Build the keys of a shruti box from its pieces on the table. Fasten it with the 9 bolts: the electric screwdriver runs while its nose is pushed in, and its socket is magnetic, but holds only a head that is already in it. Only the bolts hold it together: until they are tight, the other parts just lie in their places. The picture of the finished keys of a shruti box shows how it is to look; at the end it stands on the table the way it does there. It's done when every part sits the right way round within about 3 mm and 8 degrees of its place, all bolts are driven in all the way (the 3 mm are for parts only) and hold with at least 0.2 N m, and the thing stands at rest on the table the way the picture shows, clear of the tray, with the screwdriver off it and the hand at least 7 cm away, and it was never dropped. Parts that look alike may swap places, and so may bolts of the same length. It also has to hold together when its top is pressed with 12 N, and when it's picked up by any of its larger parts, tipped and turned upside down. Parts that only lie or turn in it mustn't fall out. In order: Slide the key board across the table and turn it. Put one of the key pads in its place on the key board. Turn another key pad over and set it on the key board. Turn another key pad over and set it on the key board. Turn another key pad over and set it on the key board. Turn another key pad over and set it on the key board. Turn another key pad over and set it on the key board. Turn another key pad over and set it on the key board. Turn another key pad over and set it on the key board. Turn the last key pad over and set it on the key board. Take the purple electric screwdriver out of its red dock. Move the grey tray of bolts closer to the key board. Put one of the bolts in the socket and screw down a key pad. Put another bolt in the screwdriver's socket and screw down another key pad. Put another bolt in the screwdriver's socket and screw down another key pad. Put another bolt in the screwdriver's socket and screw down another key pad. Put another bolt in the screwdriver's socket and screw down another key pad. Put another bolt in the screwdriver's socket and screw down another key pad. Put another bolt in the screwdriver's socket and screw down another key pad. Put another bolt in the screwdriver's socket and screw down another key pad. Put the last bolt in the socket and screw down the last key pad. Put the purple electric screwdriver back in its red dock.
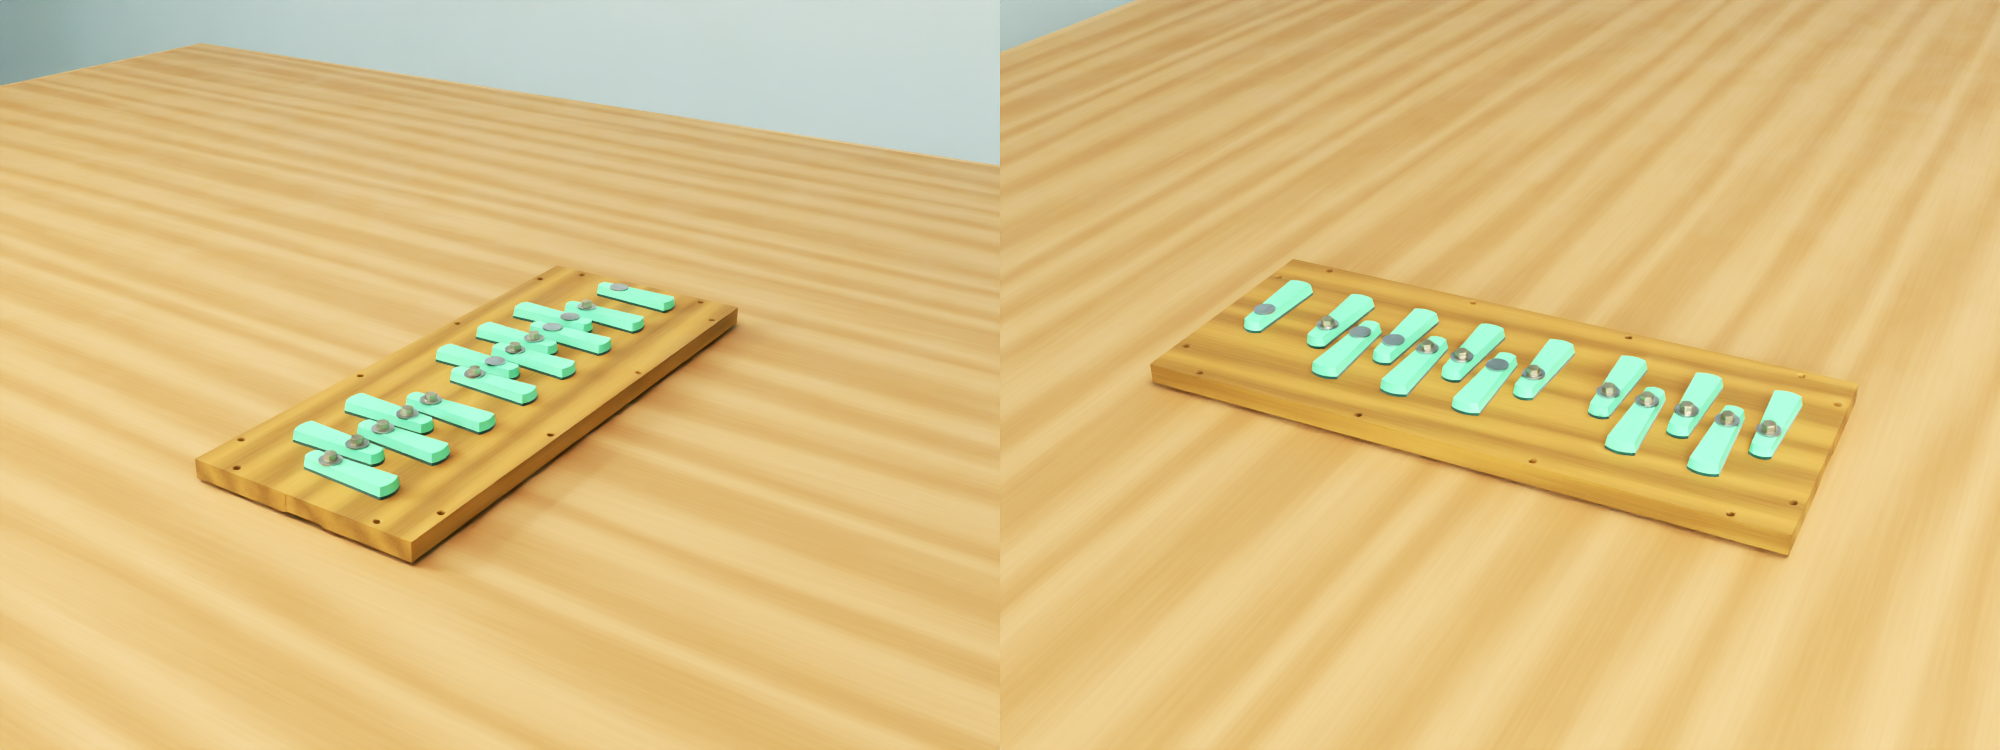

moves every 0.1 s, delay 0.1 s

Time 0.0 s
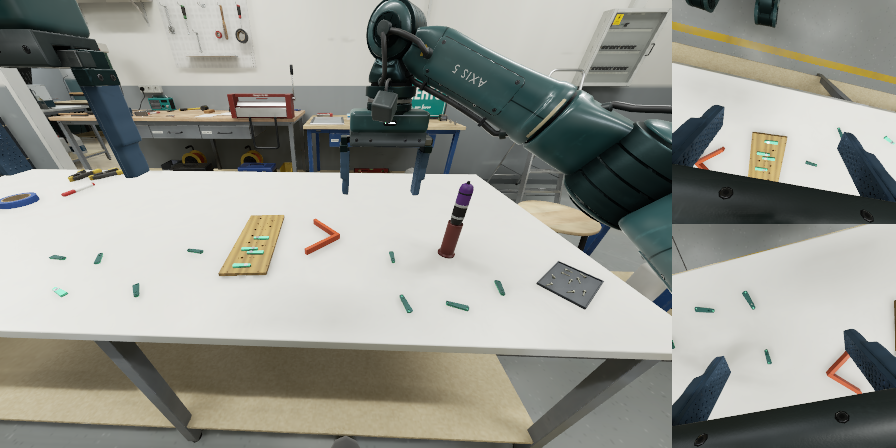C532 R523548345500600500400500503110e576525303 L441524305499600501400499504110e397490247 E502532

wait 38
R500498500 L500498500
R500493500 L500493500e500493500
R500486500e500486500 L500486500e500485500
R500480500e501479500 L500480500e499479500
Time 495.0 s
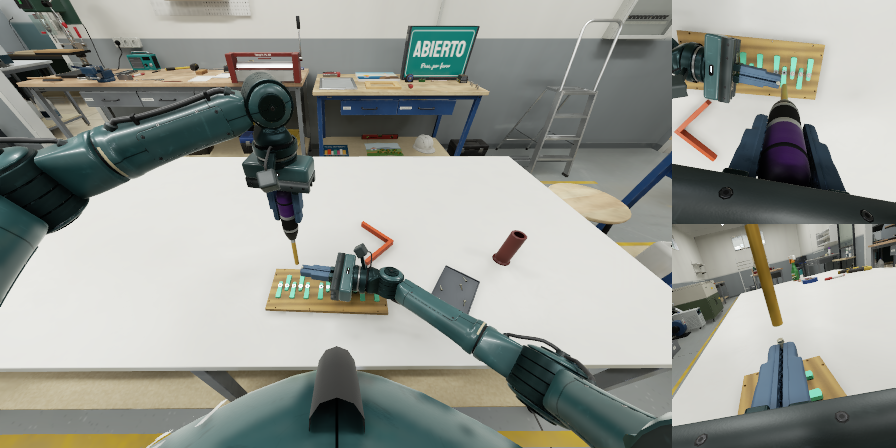C542 R481625339401500517517500599002e583608274 L480582339500600503402500518033e414543304 E500542

R495496501
R496497500
R497497500500501501500
R498497500
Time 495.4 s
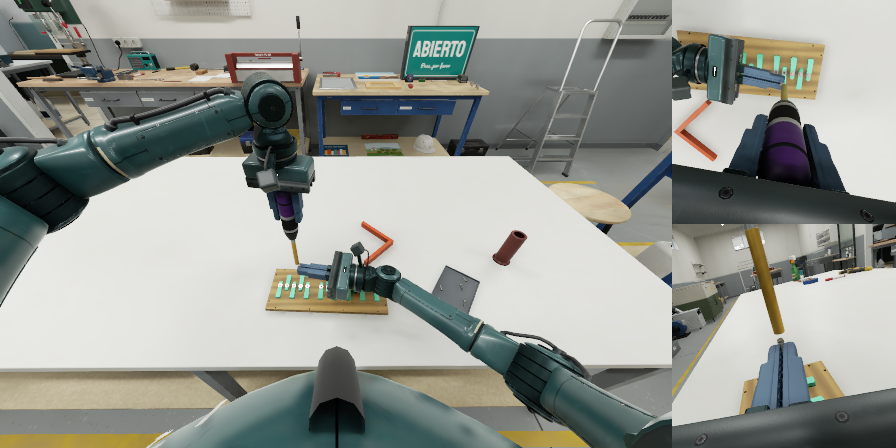C542 R479624339402499518518500598002e582608274 L480582339500600503402500518033e414543304 E500542

R499497500500500500500
R499497500
R499498500
R498498501
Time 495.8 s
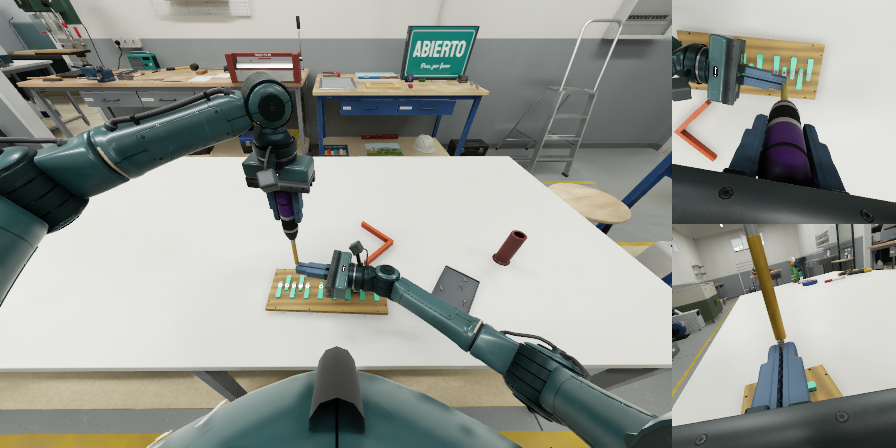C542 R479623339402500518518500598002e582607275 L480582339500600503402500518033e414543304 E500542

R497498501
R497499500
R498500500499500495500
R500500500498500489500
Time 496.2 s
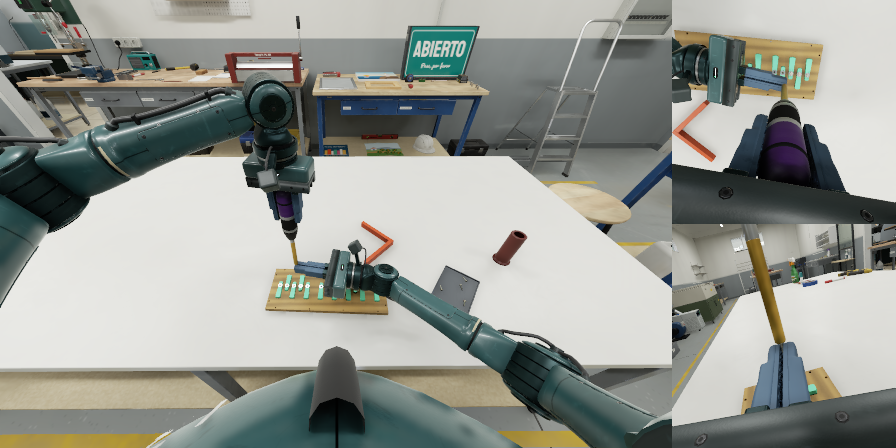C542 R478622340402505518518500598002e583606276 L480582339499600503402498518033e414543305 E500542

R503500499498500489500
R503500499499500493500
R502500499 L501499500500515499500
L501499500500535500500
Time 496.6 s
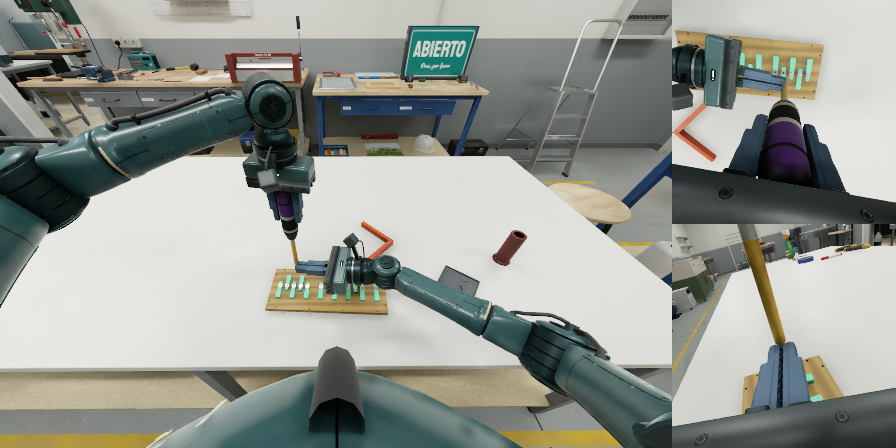C542 R479622340403515518518500598002e588600281 L480582339500600503404499527033e414543305 E500542

L501498500500546500500
R499500499 L501498500501549500500
L501498499501549501500
L502499499501548501500e501498500
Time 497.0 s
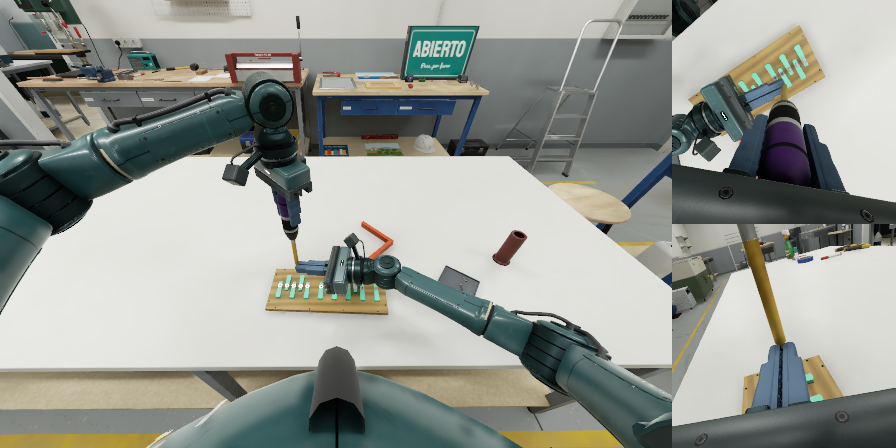C542 R479622339403514518518500598001e588600281 L480582339500600502446498584033e415544305 E500542

R500500499e501497502 L501499500501519500500
L500498502501479499500
L499498502501456499500
L499500501501451499500
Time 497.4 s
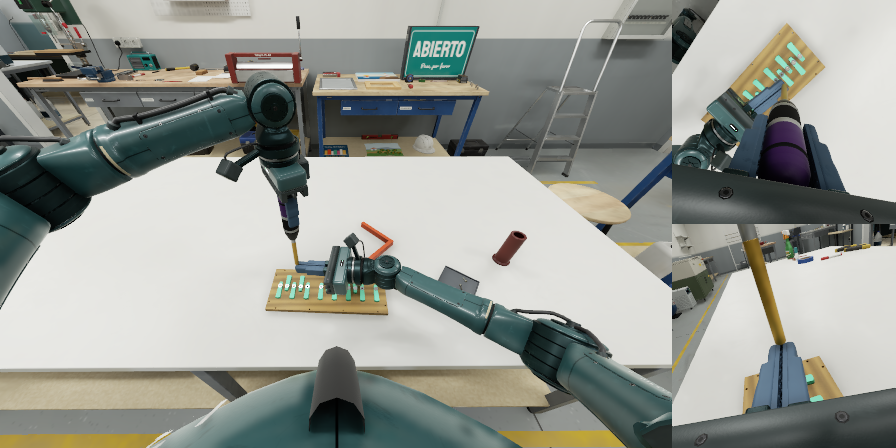C542 R479623339403514518518500598001e588600281 L480582339500600502435499576033e415543305 E500542

L500499501501466499500
L500499501501486500500
hold
hold
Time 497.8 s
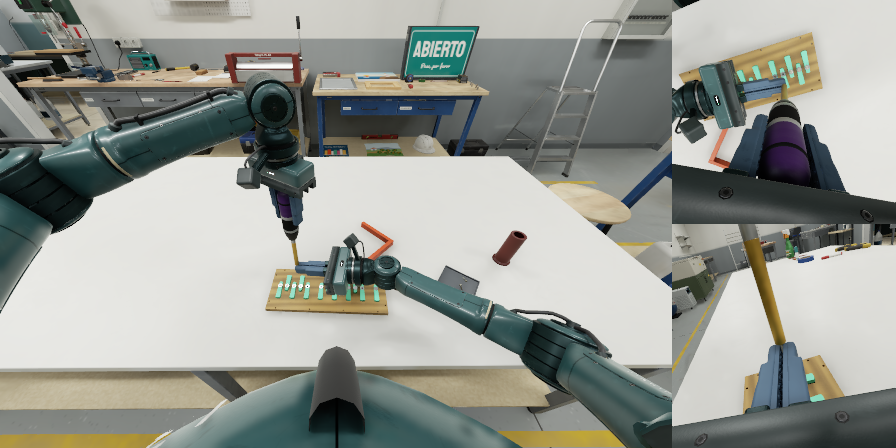C542 R479622339403514518518500598002e588600281 L480582339500600502415499552033e415543305 E500542

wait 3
L500499500
hold
R500500499500500500514
R500500499500500500507
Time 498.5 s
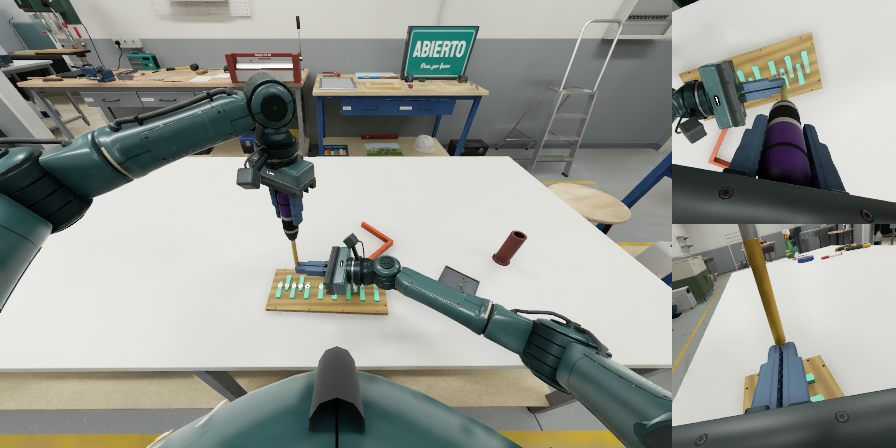C542 R479622339403514518518500598010e588600281 L480582339500600502415499553033e415543305 E500542

hold
hold
R502501500
R505501500499500499500
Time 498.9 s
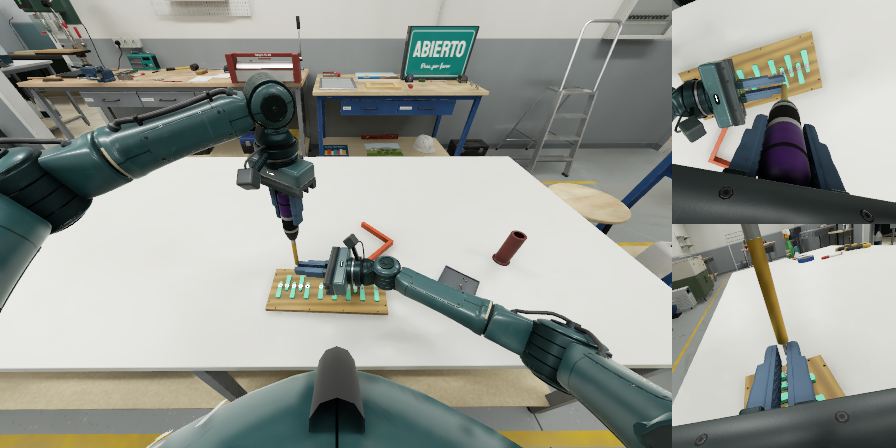C542 R480623339403515518518500598007e588600281 L480582339500600502415499553033e415543305 E500542

R506505501499500496500
R505511503499500491500
R502518505497499486500
R498523508496499481500
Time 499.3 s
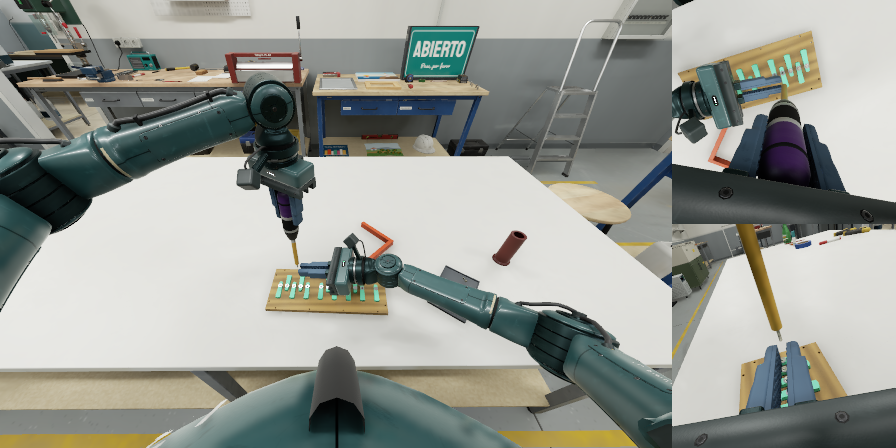C542 R481629341406531516517501599007e590594286 L480582339500600503415498553033e414543305 E500542

R496525510497500480500 L500501500500499500500
R495522510497501483500 L500504500500496500500
R496517507498500489500 L500510499500492499500
R497512503500500495500 L500517498500487499500
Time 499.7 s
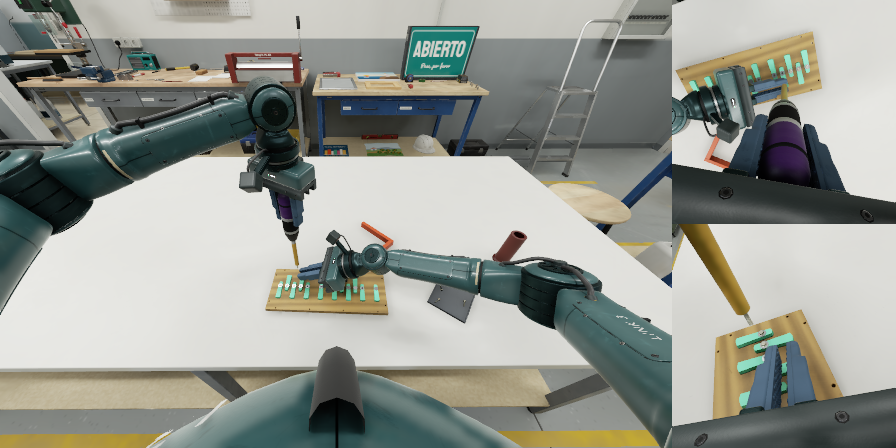C542 R479638344415551515517500598007e584582297 L480586339500600503410499545033e414544305 E500542

R498509500500500498500 L500522497500483500500
R499505500 L500523497500483500500
R500503500 L500522497500485500500
L500519498499489500500
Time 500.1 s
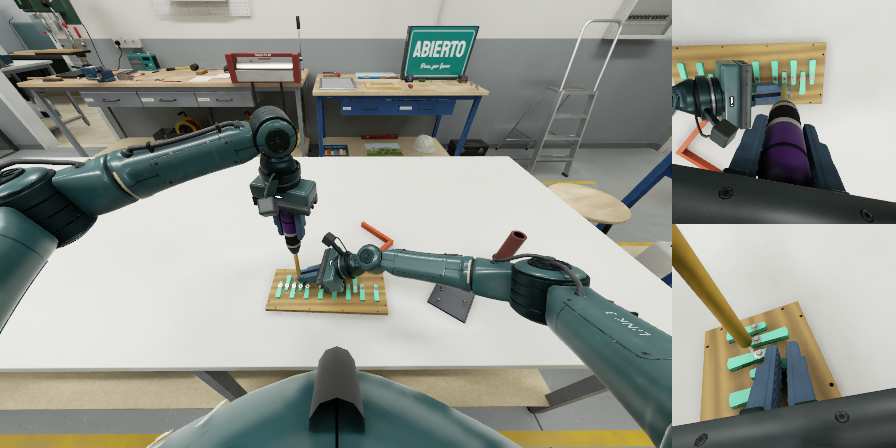C542 R479639344415551515517500598007e583583298 L480596338500600503402499522033e413550304 E500542

R500502499 L500514499499493500500
L500508500500497500500
L500503500
hold
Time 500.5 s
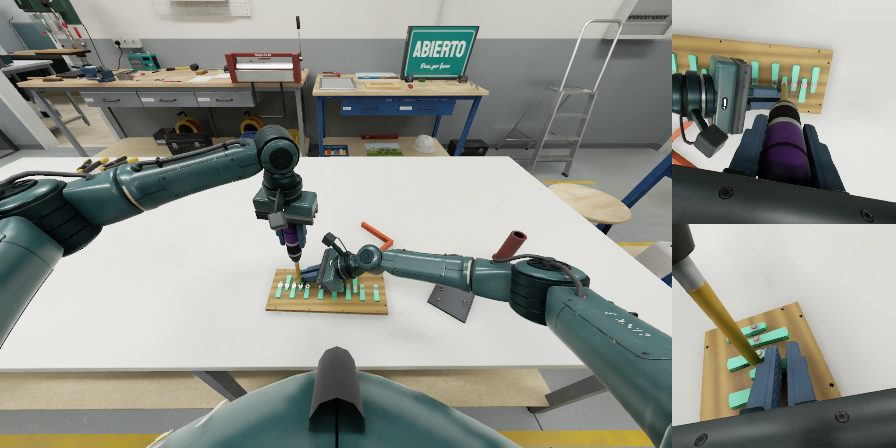C542 R478639344415551515517500598007e583583298 L480600338500600502402499518033e413552304 E500542

hold
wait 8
L500500501
L500501501
L500502501
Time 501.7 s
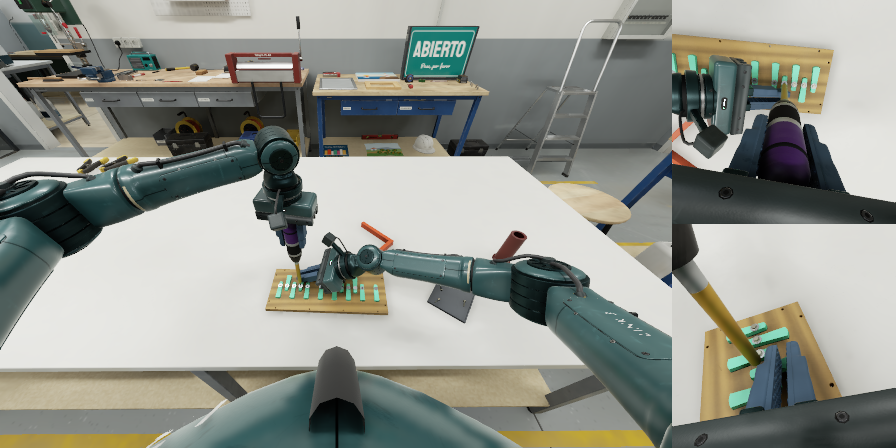C542 R478639344415551515517500598007e583583298 L480600338500600502402500518033e413552304 E500542

L500502501
L500502501
L500502500
hold
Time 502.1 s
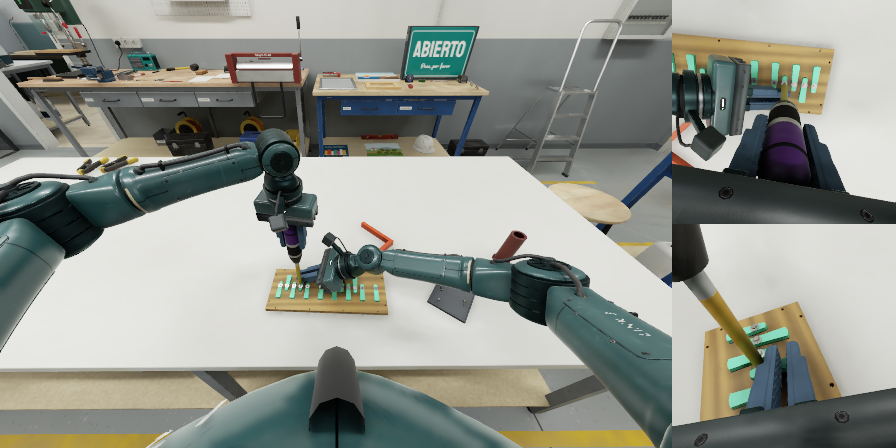C542 R478639344415551515517500598007e583583298 L480601338500600502402499518033e413553304 E500542

L499500499
L500500499
L501500499
L502500500
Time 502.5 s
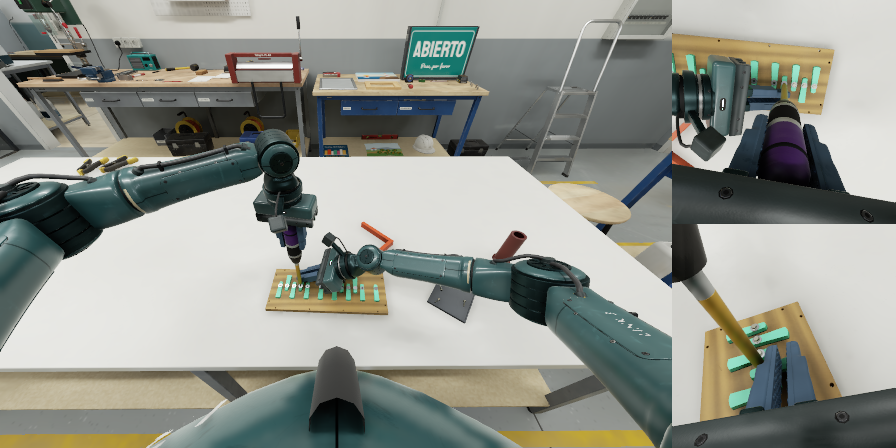C542 R478639344415551515517500598007e583583298 L480601338500600503402499518033e413553304 E500542

L501500501
hold
hold
L500499500
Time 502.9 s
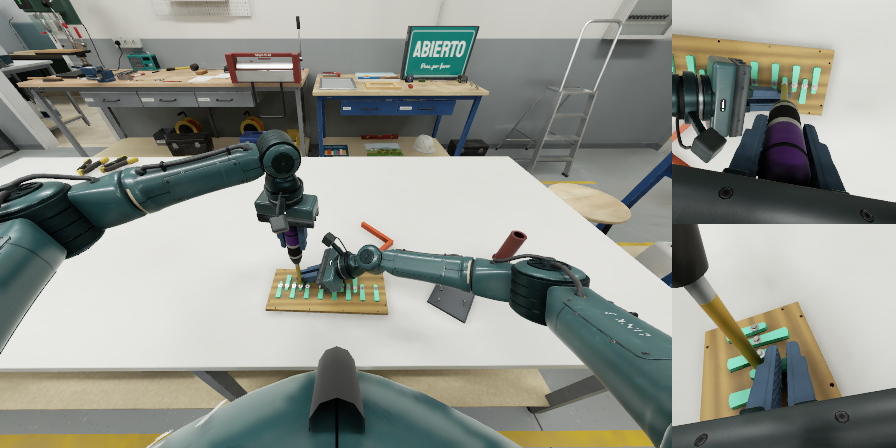C542 R478639344415551515517500598007e583583298 L480601338500600502402499518033e413553304 E500542

hold
L500500500
hold
L500500500
L500500501
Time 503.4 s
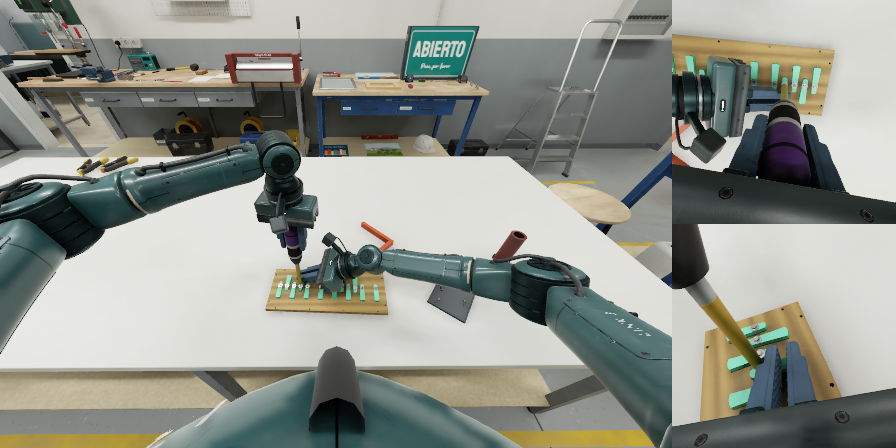C542 R478639344415551515517500598007e583583298 L480602338500600502402499518033e413553304 E500542

hold
L500500500
hold
hold
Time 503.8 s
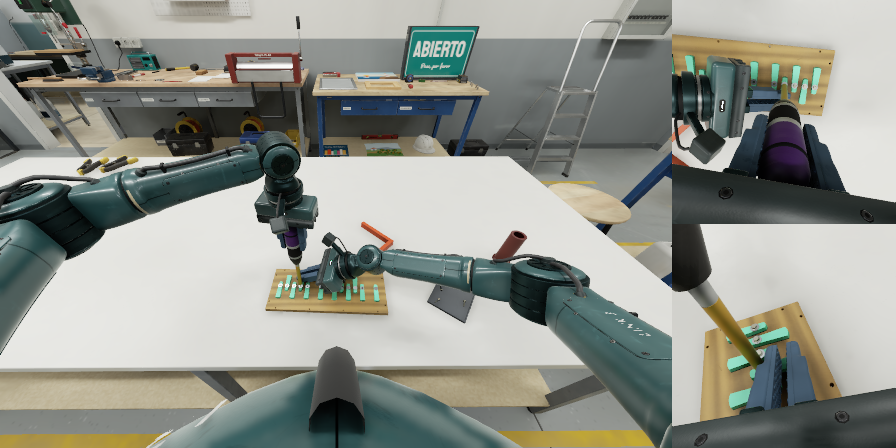C542 R478639344415551515517500598007e583583298 L480602338500600502402499518033e413553304 E500542

hold
L500500500
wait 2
L500500501
hold
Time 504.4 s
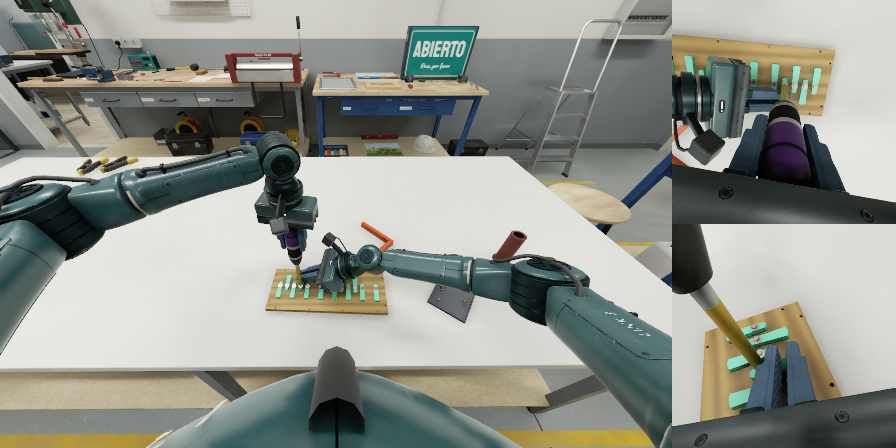C542 R478639344415551515517500598007e583583298 L480602338500600502402499518033e413554304 E500542

hold
hold
L500500500
hold
hold
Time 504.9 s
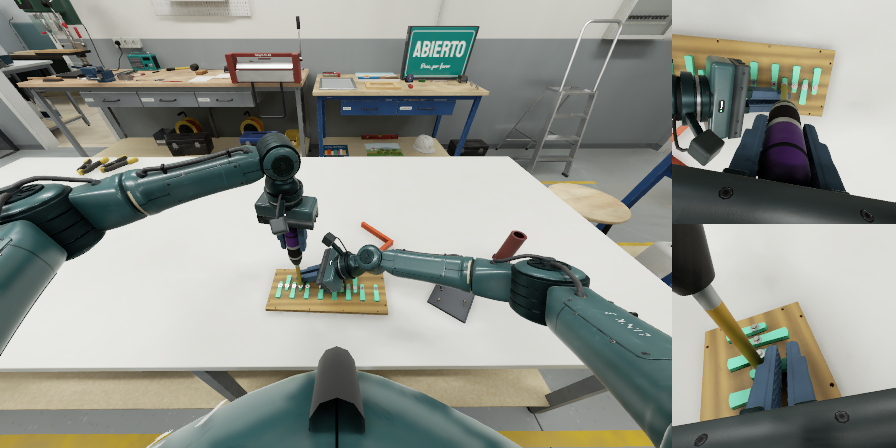C542 R478639344415551515517500598007e583583298 L480603338500600502402499518033e413554304 E500542

hold
L500500500
hold
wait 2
Le515559493
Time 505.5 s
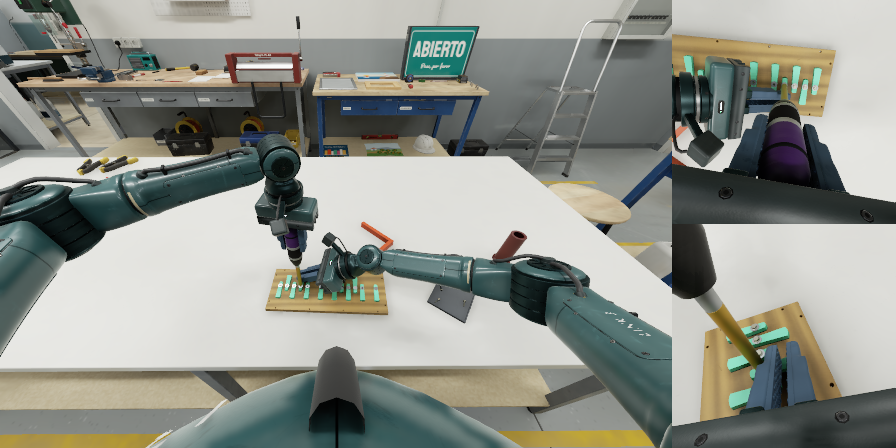C542 R478639344415551515517500598007e583583298 L480603338500600502402499518033e413554304 E500542

hold
hold
hold
hold
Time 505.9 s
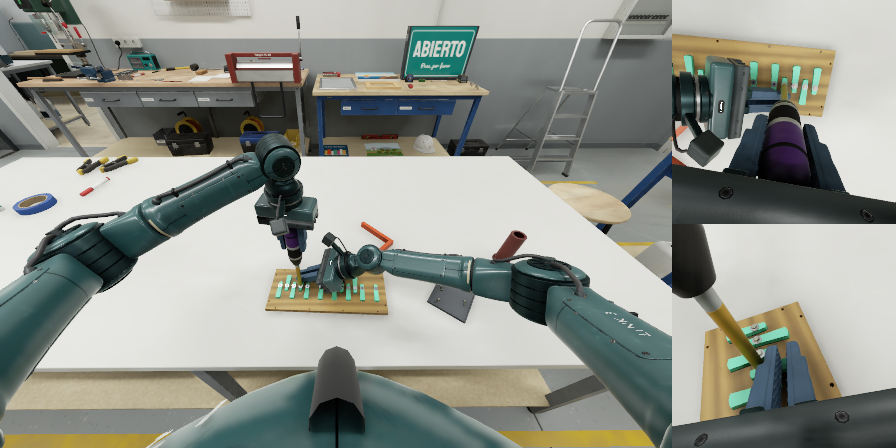C542 R478639344415551515517500598007e583583298 L480603338500600502402500518033e417569302 E500542

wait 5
L500500500
L500502500
L500504500
L500505500
L500505501
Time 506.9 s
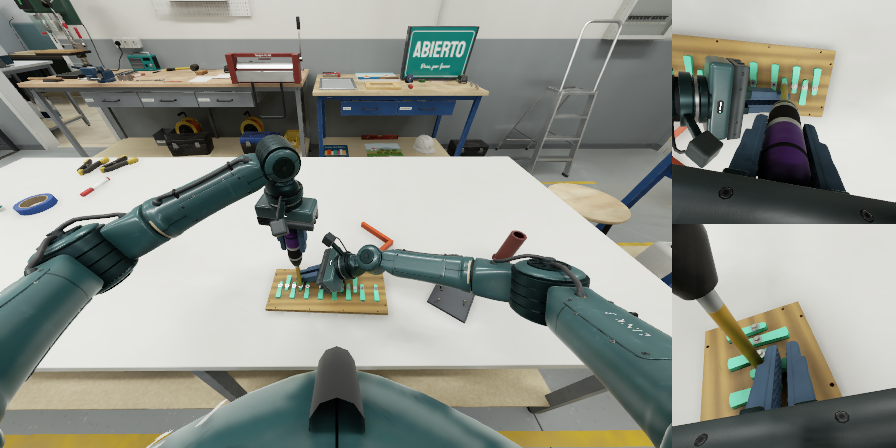C542 R478639344415551515517500598007e583583298 L480603338500600502402499518033e417569302 E500542

hold
L500504500
L500505500
hold
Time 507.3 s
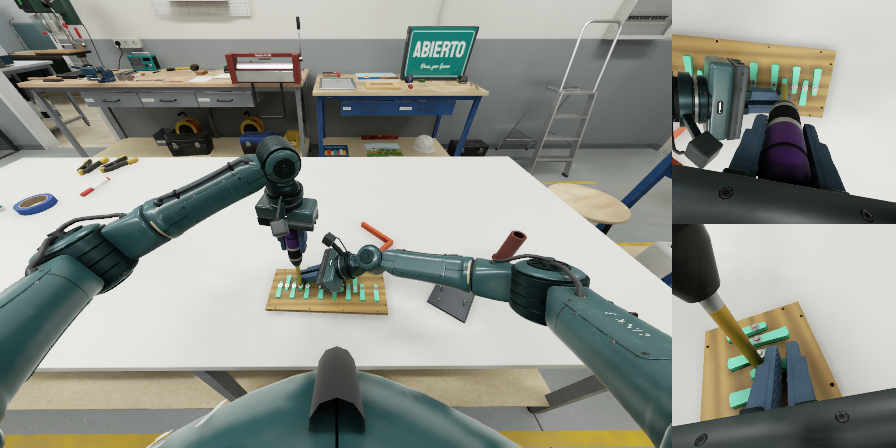C542 R478639344415551515517500598007e583583298 L480604338500600502402499518033e417569302 E500542

hold
hold
L500505500
hold
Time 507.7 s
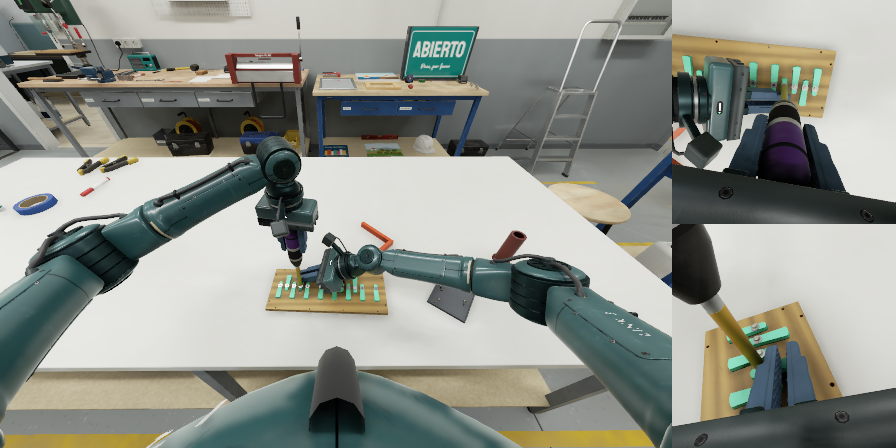C542 R478639344415551515517500598007e583583298 L480604338500600502402499518033e417569302 E500542

hold
L500505501
hold
hold
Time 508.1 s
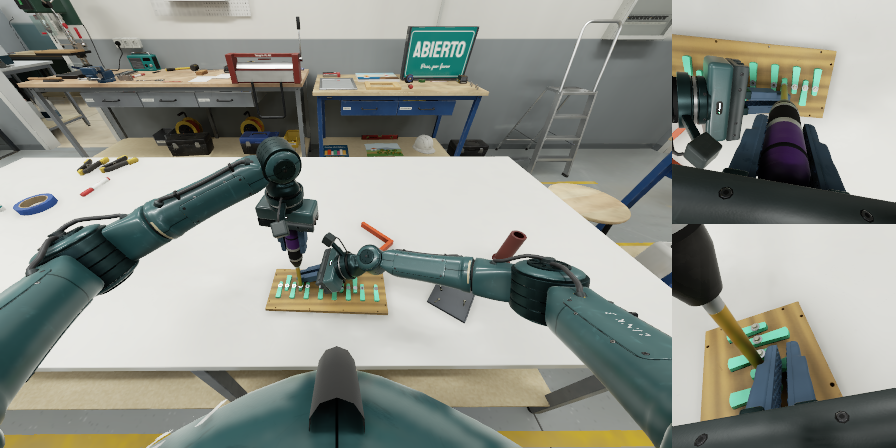C542 R478639344415551515517500598007e583583298 L480604338500600502402499518033e417569302 E500542

L500505500
hold
hold
hold
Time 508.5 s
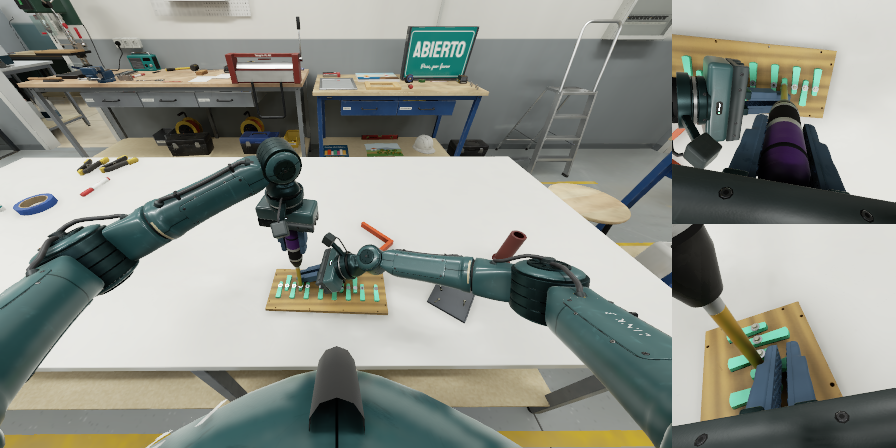C542 R478639344415551515517500598007e583583298 L480604338500600502402499518033e417569302 E500542

hold
L500505501
hold
L500505500
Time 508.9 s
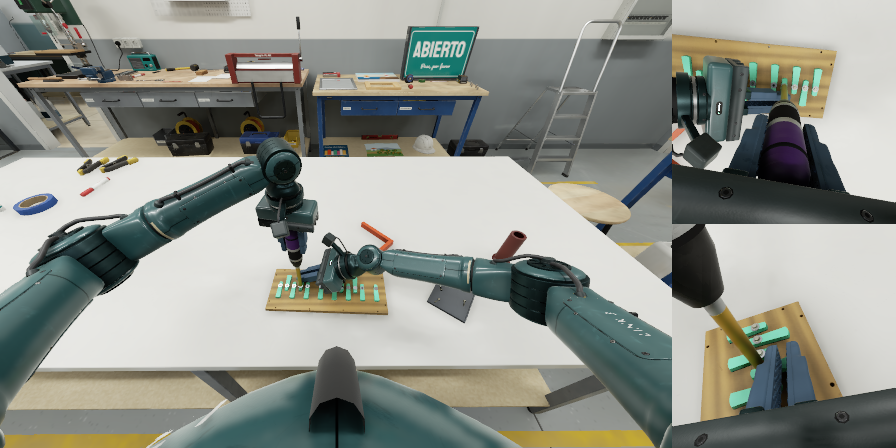C542 R478639344415551515517500598007e583583298 L480604338500600502402499518033e417569302 E500542

L500505500
hold
hold
hold
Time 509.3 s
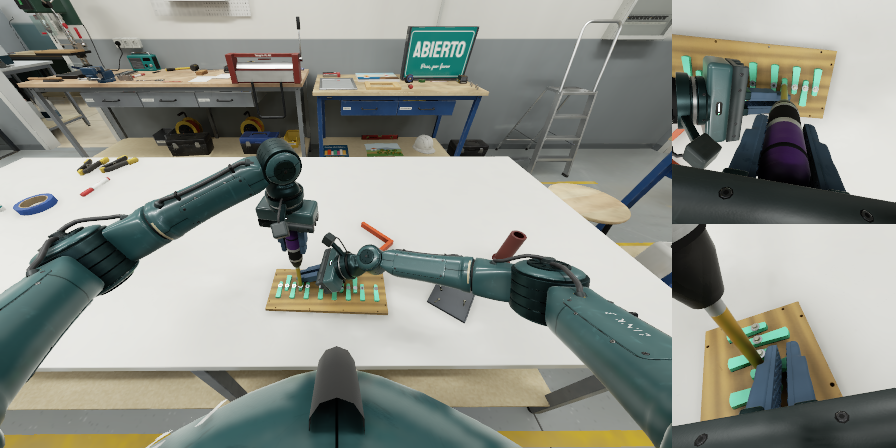C542 R478639344415551515517500598007e583583298 L480605338500600502402499518033e417569302 E500542

L500505501
hold
L500505500
L500505500
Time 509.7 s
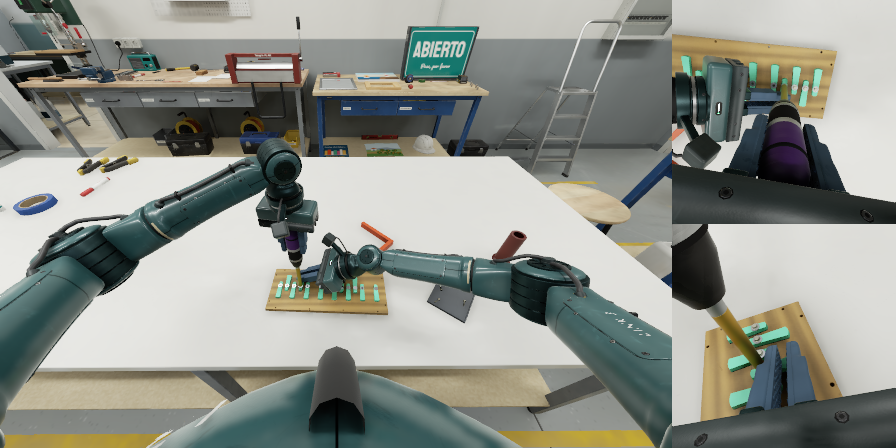C542 R478639344415551515517500598007e583583298 L480605338500600502402499518033e417570302 E500542

hold
hold
L500505501
hold
